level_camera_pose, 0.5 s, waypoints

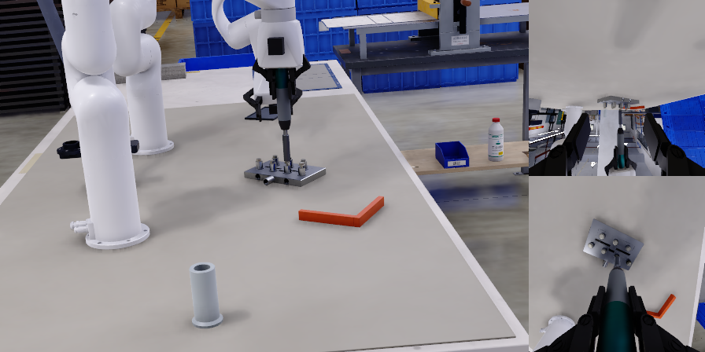R 14 371 1833, -1 100 -1, 98 1 -21, 30. L -10 500 2151, 2 64 -77, 100 0 2, 70. Camera 588, -2 30 95, 100 7 0
R503593708499600499598501479030 L497625788502564423600500502070

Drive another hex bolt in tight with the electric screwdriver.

R503593709499600499598501479000
